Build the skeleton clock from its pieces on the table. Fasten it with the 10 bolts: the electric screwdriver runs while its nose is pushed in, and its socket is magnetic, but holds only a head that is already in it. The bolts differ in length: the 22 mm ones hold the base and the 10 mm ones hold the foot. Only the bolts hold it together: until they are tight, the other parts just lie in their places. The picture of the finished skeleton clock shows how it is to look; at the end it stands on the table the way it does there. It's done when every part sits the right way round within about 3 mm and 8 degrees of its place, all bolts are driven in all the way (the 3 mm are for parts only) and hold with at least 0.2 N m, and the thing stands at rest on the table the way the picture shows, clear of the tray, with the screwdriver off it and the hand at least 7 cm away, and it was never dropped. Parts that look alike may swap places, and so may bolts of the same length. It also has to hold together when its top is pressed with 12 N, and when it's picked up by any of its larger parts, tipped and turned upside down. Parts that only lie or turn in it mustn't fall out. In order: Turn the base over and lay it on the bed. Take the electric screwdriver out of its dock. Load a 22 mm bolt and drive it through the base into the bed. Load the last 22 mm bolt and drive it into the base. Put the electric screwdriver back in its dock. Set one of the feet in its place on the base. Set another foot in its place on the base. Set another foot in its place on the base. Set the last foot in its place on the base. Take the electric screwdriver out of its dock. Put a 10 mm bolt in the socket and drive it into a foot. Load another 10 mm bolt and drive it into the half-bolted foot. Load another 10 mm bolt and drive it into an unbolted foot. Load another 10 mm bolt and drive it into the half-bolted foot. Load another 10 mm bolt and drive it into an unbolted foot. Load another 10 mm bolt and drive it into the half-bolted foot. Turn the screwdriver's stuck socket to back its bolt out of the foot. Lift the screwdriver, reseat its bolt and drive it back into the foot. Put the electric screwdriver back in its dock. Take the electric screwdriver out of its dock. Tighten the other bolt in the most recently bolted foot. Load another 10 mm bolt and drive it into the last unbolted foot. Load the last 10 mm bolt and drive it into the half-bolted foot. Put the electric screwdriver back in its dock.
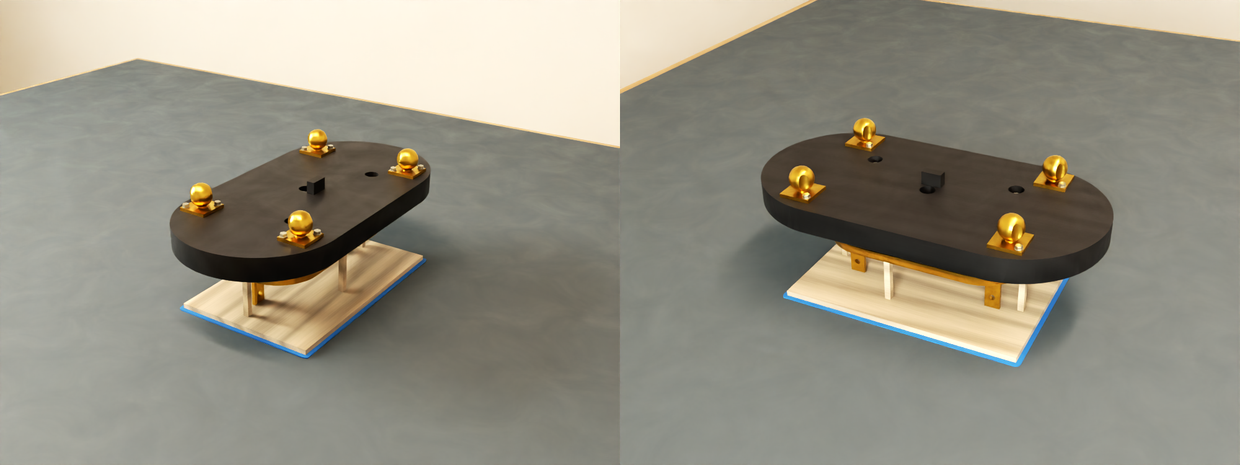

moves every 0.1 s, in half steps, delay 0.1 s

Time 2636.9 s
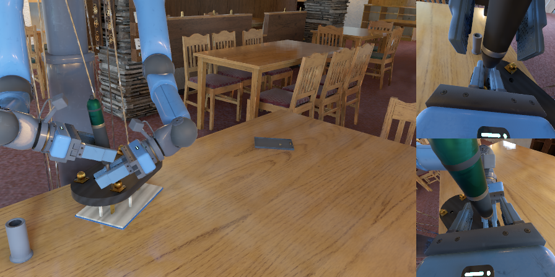C523 R447589452582539543546502411061e372570503 L439607449417541462458500591014e465561544

L501498496500480500500
L501498496500480502500
L501498496500480502500
L501498496502480502500
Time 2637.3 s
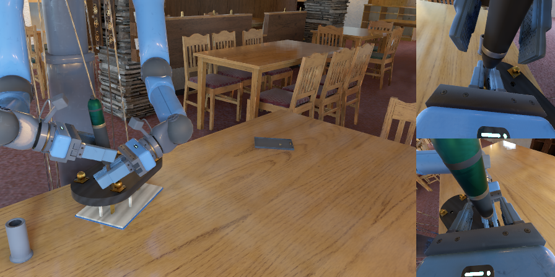C523 R447589453582539543546502411061e372570503 L439607448423541451446500584014e462565551

L504498497502482502500
L504498497500482502500
L504498497500480502500
L503500495502480502500
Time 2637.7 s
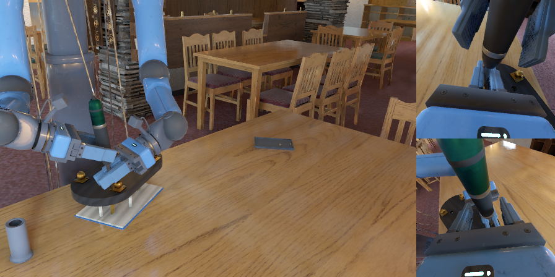C523 R447589452582539543546502411061e372570503 L440607447431540440435500576014e460568557

L504500497502480502500
L504500497502480502500
L506500497502480502500
L506500497502480502500
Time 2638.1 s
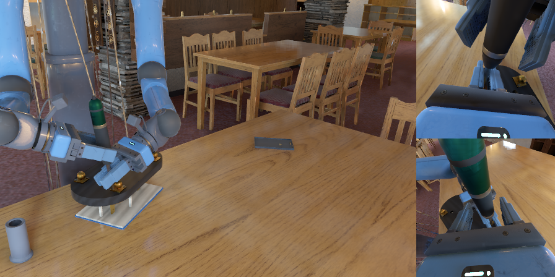C523 R447589453582539543546502411061e372570503 L441607446440540431424501565014e457570563

L503502495503480504500
L503502495503480504500
L506502497501480504500
L505502495503482504500
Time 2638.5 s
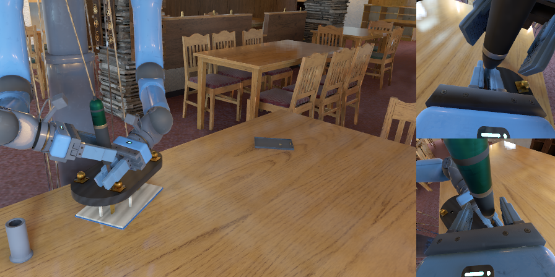C523 R447588453582539543546502411061e372570503 L442607446452541422415501553014e455572568

L505502495503482504500
L504502497503486504500
hold
L500502498
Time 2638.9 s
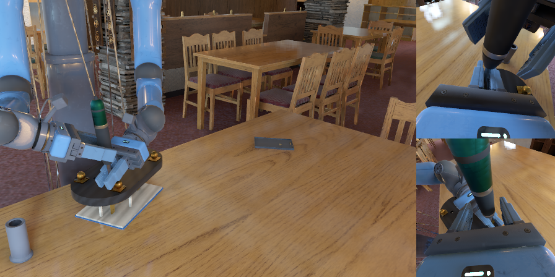C523 R447589453582539543546502411061e372570503 L443607445462541417409502542014e453572571

hold
hold
hold
hold
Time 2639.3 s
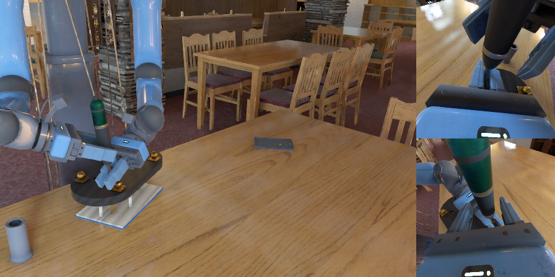C523 R447589453582539543546502411061e372570503 L443607445463541417409502542014e453572572

L500502498501500506514
R500500498 L500502498503500506509
hold
hold
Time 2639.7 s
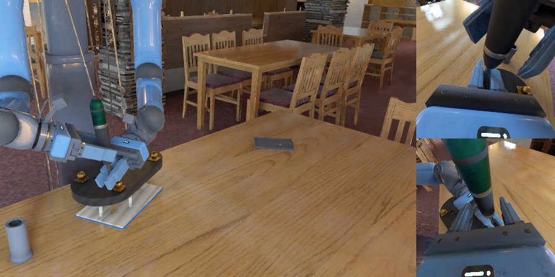C523 R447589453582539543546502411061e372570503 L443607445462541417409501542022e453572571

R502500500 L498500500500504502500
R502498500502500500500 L494498503500518502500
L493498505500528500500
L494498503500532500500
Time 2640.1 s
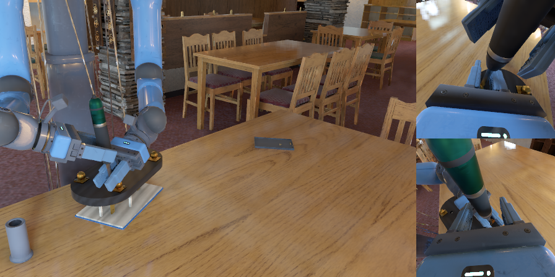C523 R447589452582539543546503411061e372570502 L442608445457541420412499547023e454572570

L493502505500532502500
L493500505500532502500
L493498507500532500500
L493496509500532500500
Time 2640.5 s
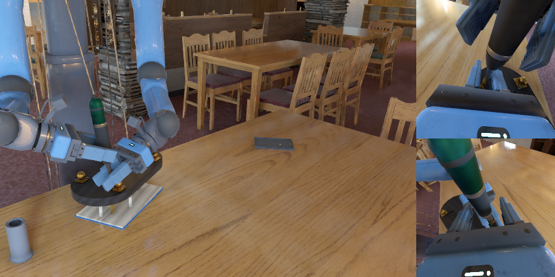C523 R447589452582538543545503411061e372570502 L441608446438540432426499567023e458570562

L493498509502532500500
L493500509502532500500
L493500509502534500500
L495500509502532500500
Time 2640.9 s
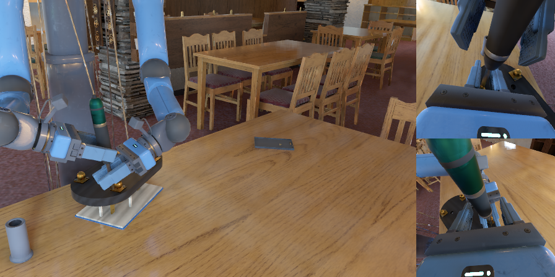C523 R447588452582538543545503411061e372570502 L439607448424540449444499583023e462565552

L497498507502526500500
L499500504500514500500
hold
hold
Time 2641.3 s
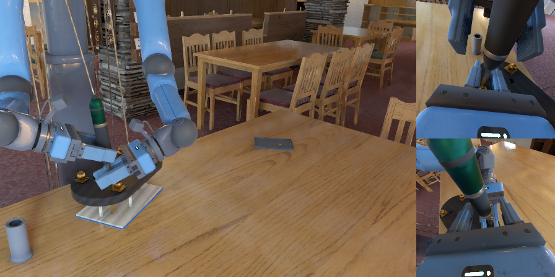C523 R447589452582538543545503411061e372570502 L439607449416540464460499592023e465560543

hold
hold
hold
hold
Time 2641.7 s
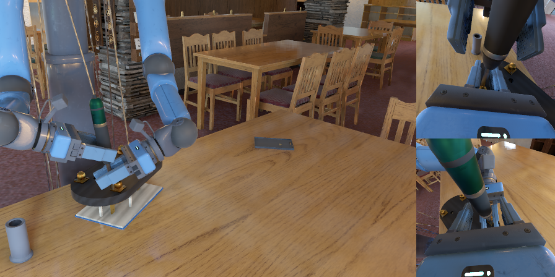C523 R447588452582538543546503411061e372570502 L439607449416540464460499592023e465560543

hold
hold
hold
hold
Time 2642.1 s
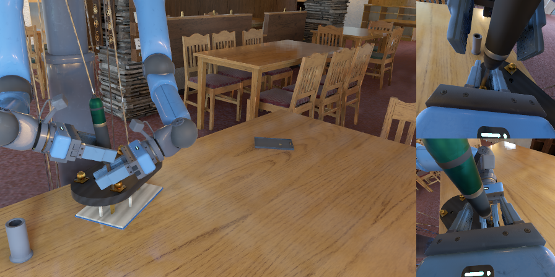C523 R447589452582538543546503411061e372570502 L439607449416540464460499592023e465560543

hold
hold
hold
hold
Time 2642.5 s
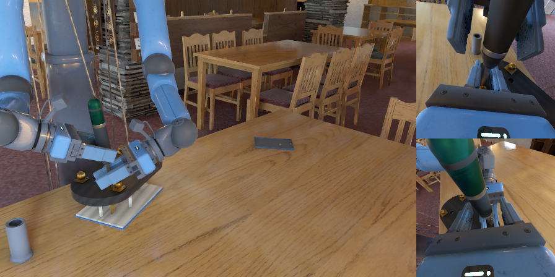C523 R447589452582538543546503411061e372570502 L439607449416540464460499592023e465560543

hold
hold
hold
hold
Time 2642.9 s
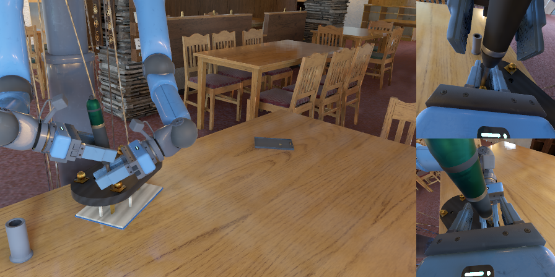C523 R447588452582538543546503411061e372570502 L439607449416540464460499592023e465560543

hold
hold
hold
hold
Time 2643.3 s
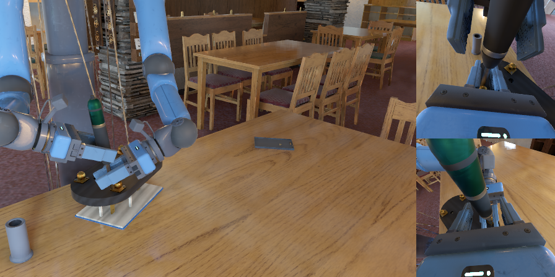C523 R447589452582538543546503411061e372570502 L439607449416540464460499592023e465560543

hold
hold
hold
hold
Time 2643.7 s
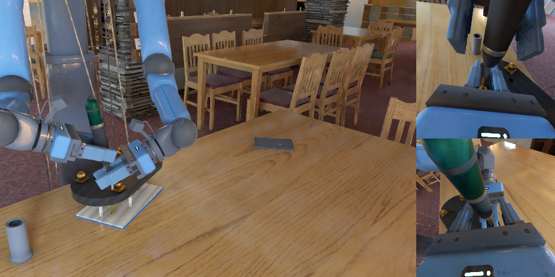C523 R447589452582538543546503411061e372570502 L439607449416540464460499592023e465560543

hold
hold
hold
hold
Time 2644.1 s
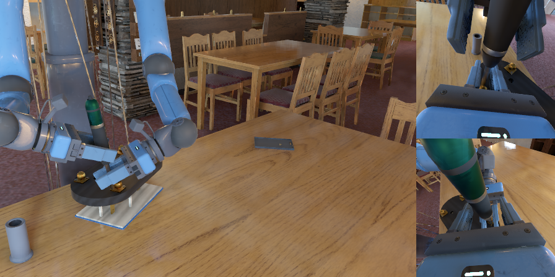C523 R447589452582538543546503411061e372570502 L439607449416540464460499592023e465560543

hold
hold
hold
L500498500500502500503
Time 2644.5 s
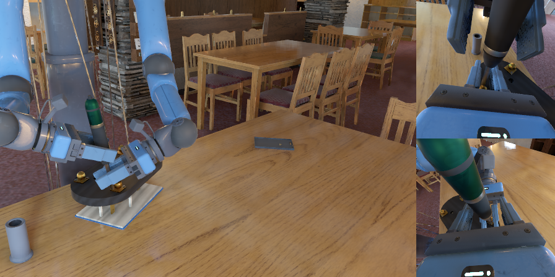C523 R447589452582538543546503411061e372570502 L439607449416540464460499592023e465560543

hold
L500498500500500500500
L500500502500498500477
hold
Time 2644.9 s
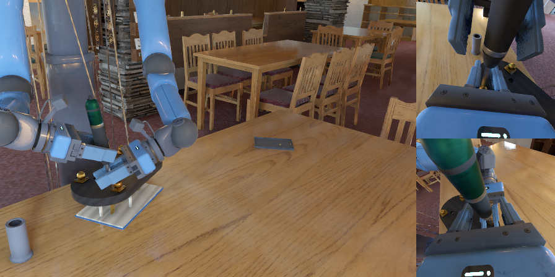C523 R447589452582538543546503411061e372570502 L439607449416540464461499592024e465560542

hold
hold
hold
hold
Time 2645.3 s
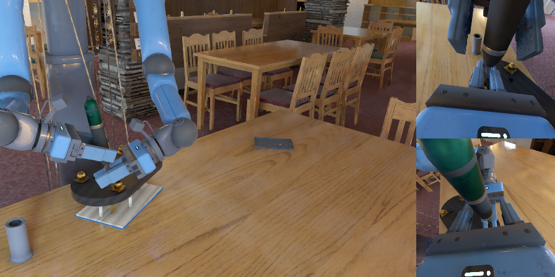C523 R447589452582538543546503411061e372570502 L439607449416540464460499592014e465560543

hold
hold
hold
L500498498502494500500
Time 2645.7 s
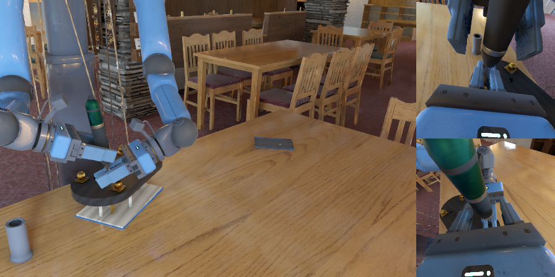C523 R447589452582538543546503411061e372570502 L439607449416540464460499592014e465560543

L500498498502486502500
L501498496500482502500
L501498496500480502500
L501500496502480502500
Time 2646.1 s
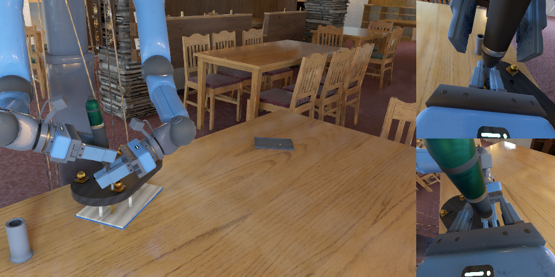C523 R447589452582538543546503411061e372570502 L439607448419540457453499588014e464563547

L501500496502480502500
L501500496502480502500
L501502496502480500500
L503502495502480502500
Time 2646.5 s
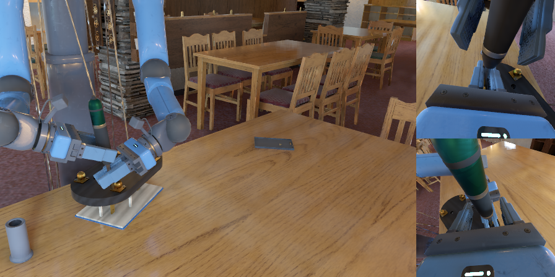C523 R447589452582538543546503411061e372570502 L440607447427540445440500580014e461567554

L503502495502480502500
L503500495502480502500
L503500495502480502500
L503500495502480502500
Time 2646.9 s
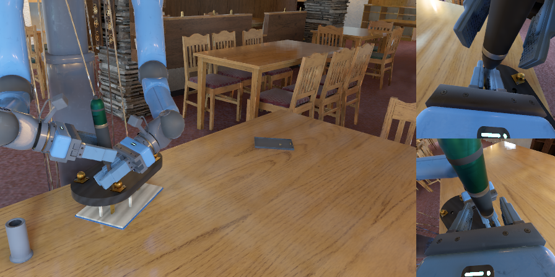C523 R447588452582538543546503411061e372570502 L441607447436541435429500571014e458569560

L504500497500480502500
L504500497500480502500
L504502497500482502500
R500500500 L503502495500482502500
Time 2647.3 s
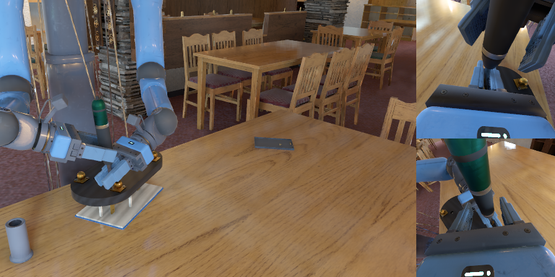C523 R447588452582538543546503411061e372570502 L442607446446541426419500559014e456571566

L503502495502480502500
L503502495502480502500
L504500497501480504500
L502500498501488504500
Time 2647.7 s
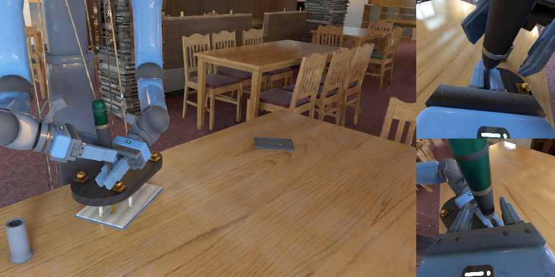C523 R447588452582538543546503411061e372570502 L443607445457541419412501547014e454572570

hold
hold
hold
hold
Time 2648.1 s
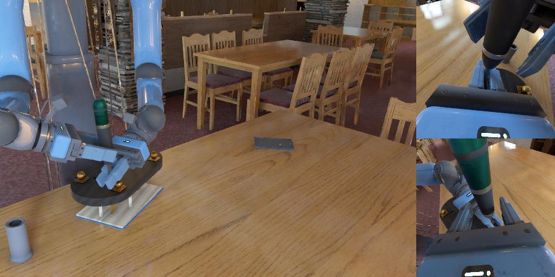C523 R447588452582538543546503411061e372570502 L443607445462541417409501542014e454572572

hold
L497500496501500504500
L497500496501500504514
R500500498500500502500 L497500496501500504509
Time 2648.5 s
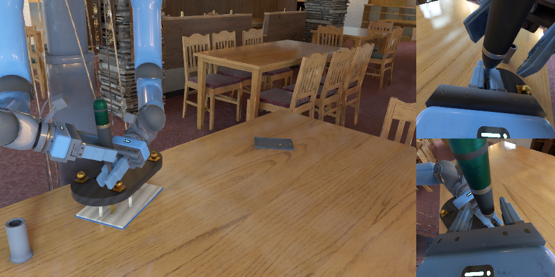C523 R447588452582538543546503411061e372570502 L443607446462541417409501542014e453572572

hold
hold
L498502500500506502500
R500498500 L494500503500518502500
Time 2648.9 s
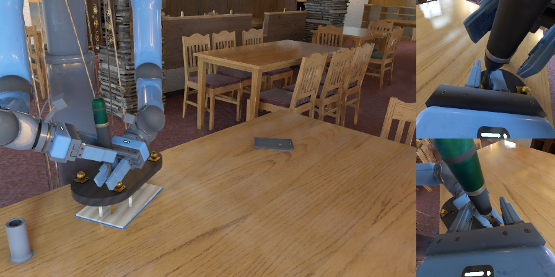C523 R447589452581539543545503411061e372570502 L443607445462541417409499542023e454572572

L492498503500528502500
L494498503500532502500
L493500505500532500500
L491498505500532500500
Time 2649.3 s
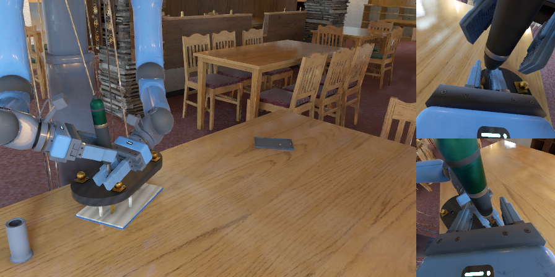C523 R447588452581539543545503411061e372570502 L442607446447540425418498557023e456571566

L493498507502532502500
L493500507502532502500
L495500507502532500500
L495500507500532500500
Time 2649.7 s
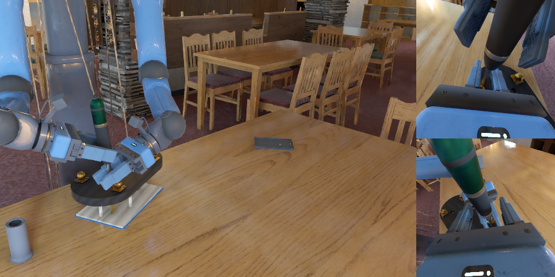C523 R447588452581539543545503411061e372570502 L440607447430540440434498575023e460568557

L495500509500532500500
L495500509502532500500
L497500509502528500500
hold
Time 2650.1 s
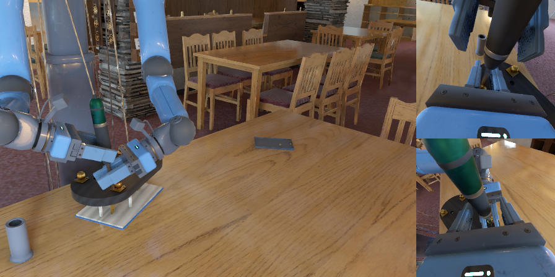C523 R447588452581539543545503411061e372570502 L439607449418540459454498589023e464562546

L498500502
hold
hold
hold
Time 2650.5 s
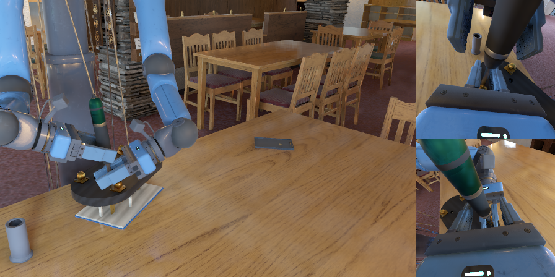C523 R447588452581539543545503411061e372570502 L439607449416540464460498592023e465560543

hold
hold
hold
hold
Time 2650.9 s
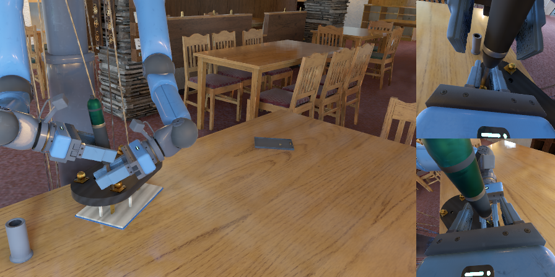C523 R447588452581539543545503411061e372570502 L439607449416540464460498592023e465560543

hold
hold
hold
hold
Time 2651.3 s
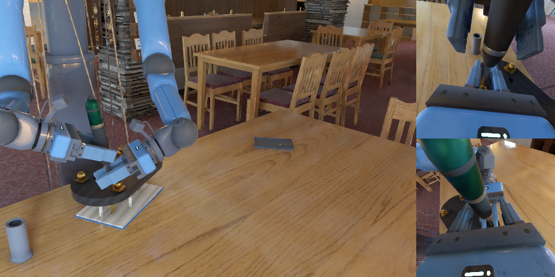C523 R447588452581539543545503411061e372570502 L439607449416540464460498592023e465560543

hold
hold
hold
hold
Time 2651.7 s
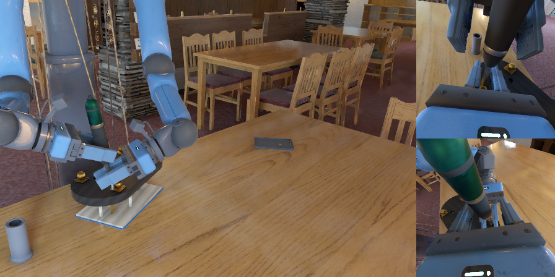C523 R447588452581539543545503411061e372570502 L439607449416540464460498592023e465560543

hold
hold
hold
hold
